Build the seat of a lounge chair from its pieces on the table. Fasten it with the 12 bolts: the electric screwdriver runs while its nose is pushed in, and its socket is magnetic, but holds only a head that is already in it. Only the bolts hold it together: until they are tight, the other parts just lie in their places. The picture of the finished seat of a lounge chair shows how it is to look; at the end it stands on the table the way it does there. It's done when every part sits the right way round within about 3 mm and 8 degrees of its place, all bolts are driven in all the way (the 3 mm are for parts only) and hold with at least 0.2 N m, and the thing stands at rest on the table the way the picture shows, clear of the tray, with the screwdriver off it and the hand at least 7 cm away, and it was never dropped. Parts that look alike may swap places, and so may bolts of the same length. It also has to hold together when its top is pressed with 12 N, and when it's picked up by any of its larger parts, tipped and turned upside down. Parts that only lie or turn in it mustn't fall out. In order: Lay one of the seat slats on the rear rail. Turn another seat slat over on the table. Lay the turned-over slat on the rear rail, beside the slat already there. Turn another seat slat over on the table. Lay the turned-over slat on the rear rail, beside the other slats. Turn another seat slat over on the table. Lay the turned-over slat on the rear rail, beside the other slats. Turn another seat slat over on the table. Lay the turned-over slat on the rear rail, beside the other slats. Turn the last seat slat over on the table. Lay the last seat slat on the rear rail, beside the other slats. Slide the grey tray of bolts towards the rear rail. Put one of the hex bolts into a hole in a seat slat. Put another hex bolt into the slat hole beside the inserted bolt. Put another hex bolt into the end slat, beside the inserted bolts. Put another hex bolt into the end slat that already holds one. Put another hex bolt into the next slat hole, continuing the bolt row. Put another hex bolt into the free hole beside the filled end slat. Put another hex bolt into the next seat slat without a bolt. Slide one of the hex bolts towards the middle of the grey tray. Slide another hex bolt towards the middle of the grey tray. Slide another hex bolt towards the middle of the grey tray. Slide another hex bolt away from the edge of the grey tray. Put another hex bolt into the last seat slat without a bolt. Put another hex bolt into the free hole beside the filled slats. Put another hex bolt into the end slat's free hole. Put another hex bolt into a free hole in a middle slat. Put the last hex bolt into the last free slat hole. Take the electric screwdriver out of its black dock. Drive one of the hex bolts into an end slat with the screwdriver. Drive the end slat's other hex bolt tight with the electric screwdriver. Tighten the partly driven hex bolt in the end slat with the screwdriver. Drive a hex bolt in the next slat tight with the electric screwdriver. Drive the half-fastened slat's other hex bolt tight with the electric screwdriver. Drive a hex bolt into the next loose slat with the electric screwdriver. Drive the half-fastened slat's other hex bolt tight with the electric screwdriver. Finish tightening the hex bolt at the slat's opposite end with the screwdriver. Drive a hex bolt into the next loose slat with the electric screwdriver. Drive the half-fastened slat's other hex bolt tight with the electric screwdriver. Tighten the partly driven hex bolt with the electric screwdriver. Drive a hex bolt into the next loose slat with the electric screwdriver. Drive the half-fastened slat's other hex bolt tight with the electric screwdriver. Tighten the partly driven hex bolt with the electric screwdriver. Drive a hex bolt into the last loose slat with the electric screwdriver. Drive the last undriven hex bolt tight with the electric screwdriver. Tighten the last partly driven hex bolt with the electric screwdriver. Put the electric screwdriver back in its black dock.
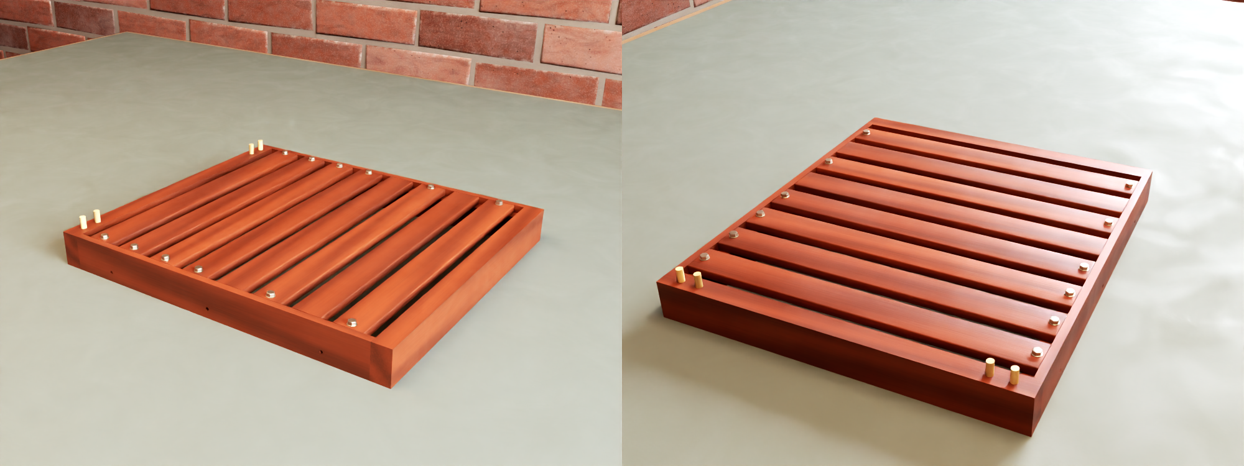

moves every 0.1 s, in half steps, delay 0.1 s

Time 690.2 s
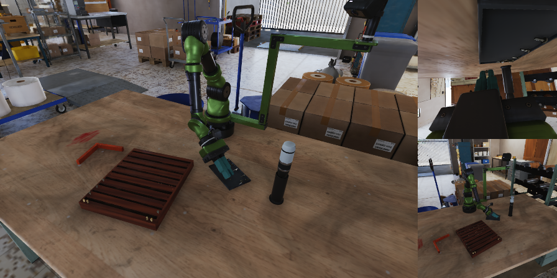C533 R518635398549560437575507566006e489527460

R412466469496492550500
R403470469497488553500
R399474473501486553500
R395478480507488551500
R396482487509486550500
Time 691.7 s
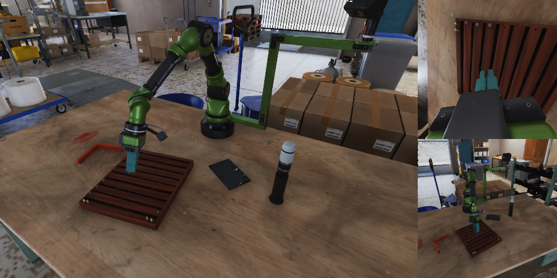C533 R433625395479594475495525597006e492529455

R424522536526484511500
R443516531520488509500
R461510522513492505500
R479506514508496502500
hold
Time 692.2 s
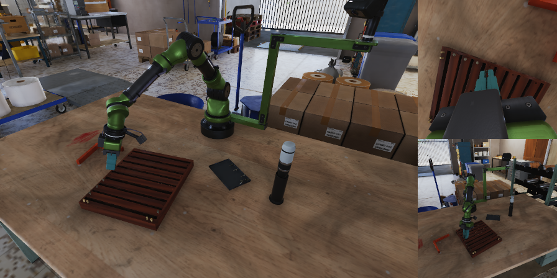C533 R413630404472596493480501598006e484537448

hold
R500500500
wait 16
R500502500
R501508498
R501514498
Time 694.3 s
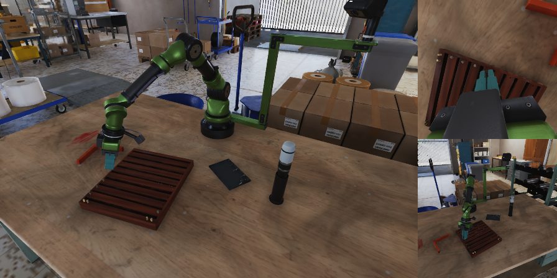C533 R412630404472596494479500598006e483537448

R502522501
R501524503
R499518502
R500510500
hold
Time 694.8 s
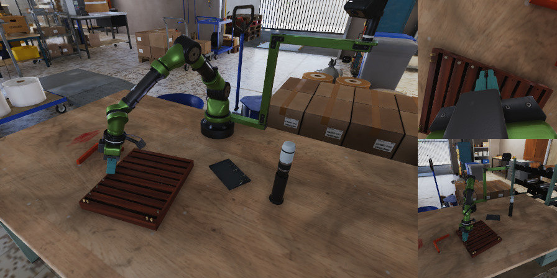C533 R412636405472596494479500598006e482539447

R503502499
R502502501
R500502500
R500502500
hold
R503502499
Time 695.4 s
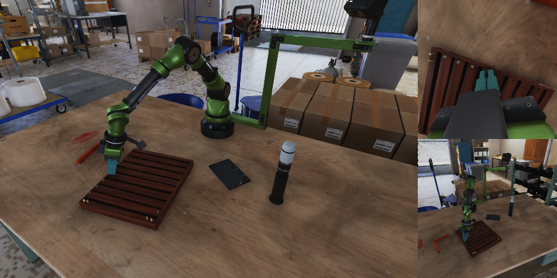C533 R413636405472596494479500598006e482539446

R503504499
hold
R500504500
hold
R500502500
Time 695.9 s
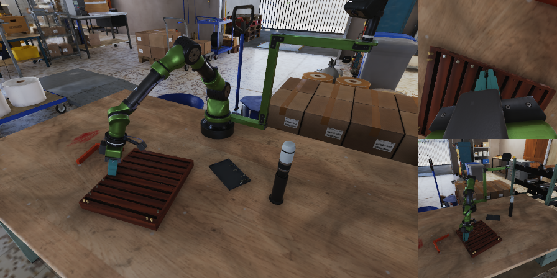C533 R413637405472596494479500598006e482540446

hold
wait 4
R500500500500498500515
R500500500500498500505
hold
hold
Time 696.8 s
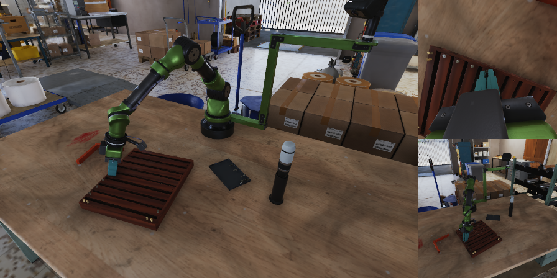C533 R413637405472596494478500598006e482540446

hold
hold
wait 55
R500498500
R498494499
R501486498
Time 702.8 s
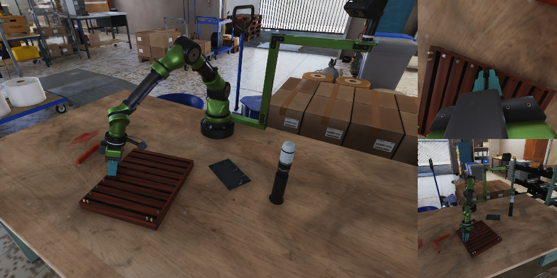C533 R413637405472596494478500598011e482540446

R503476499502498501500
R508464498504494502511
R523452492505484503500
R540444485509474505500
R556442480515464506500
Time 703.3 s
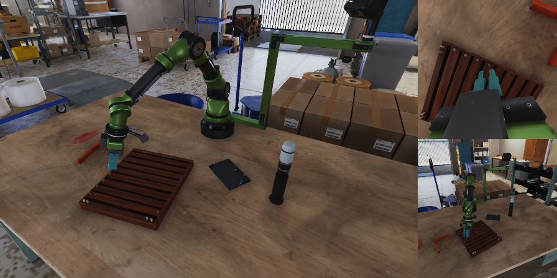C533 R417627403471595494470496595011e485536449

R566442479519456508500
R574446481519450508500
R577452482521448507500
R581458484523446508500
R584464486523446508500
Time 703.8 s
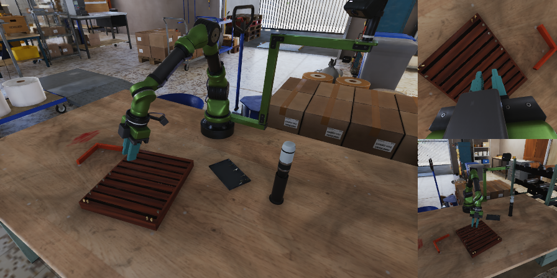C533 R436612398465594497432477570022e498527455

R582470491522446510500
R580476495524446510500
R581484498525448509500
R580490502525448509500
R580494504524446510500
